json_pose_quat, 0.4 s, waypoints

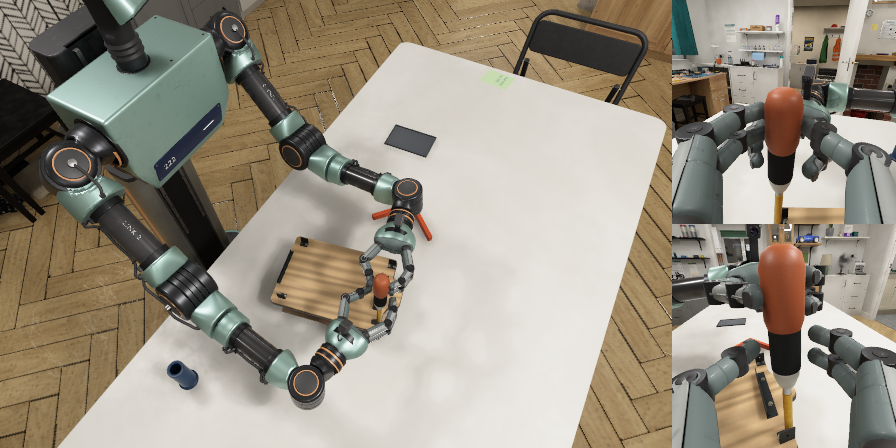R 670 -83 213, 13 99 -4, 99 -13 4, 43, tips 0 -31 145, 12 30 147, -12 30 146. L 669 -69 259, 21 -98 3, -98 -21 -1, 27, tips 0 22 145, 12 -23 146, -12 -23 146. Base. Camera 831 -444 1088, -32 46 -83, 86 51 -5
{"right": {"position": [0.670, -0.083, 0.213], "rotation": [0.445, -0.535, -0.486, -0.529], "gripper": 0.043, "thumb": [0.000, -0.031, 0.145], "index": [0.012, 0.030, 0.147], "middle": [-0.012, 0.030, 0.146]}, "left": {"position": [0.669, -0.069, 0.259], "rotation": [0.448, 0.539, -0.442, 0.560], "gripper": 0.027, "thumb": [0.000, 0.022, 0.145], "index": [0.012, -0.023, 0.146], "middle": [-0.012, -0.023, 0.146]}, "base": [0.000, 0.000, 0.000]}

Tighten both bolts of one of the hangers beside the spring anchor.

{"right": {"position": [0.670, -0.084, 0.217], "rotation": [0.431, -0.549, -0.471, -0.540], "thumb": [0.000, -0.030, 0.145]}, "left": {"position": [0.669, -0.067, 0.263], "rotation": [0.463, 0.528, -0.456, 0.548], "gripper": 0.012, "thumb": [0.000, -0.009, 0.129], "index": [0.012, 0.002, 0.136], "middle": [-0.012, 0.002, 0.136]}}
